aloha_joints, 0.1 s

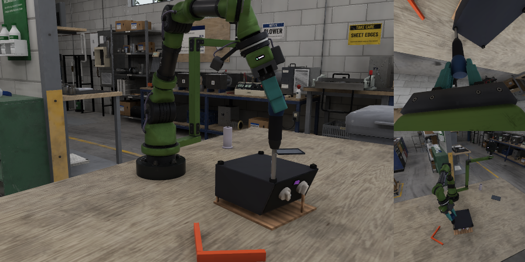R joints 21 22 -3 75 -2 85 -86, 487 -127 288, 34 24 -91, -54 84 2, 34. Camera 821 -805 378, -62 76 -20, 77 64 0
[0.373, 0.376, -0.046, 1.309, -0.035, 1.485, -1.499, 0.36]

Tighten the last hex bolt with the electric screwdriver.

[0.375, 0.375, -0.045, 1.320, -0.026, 1.471, -1.500, 0.01]
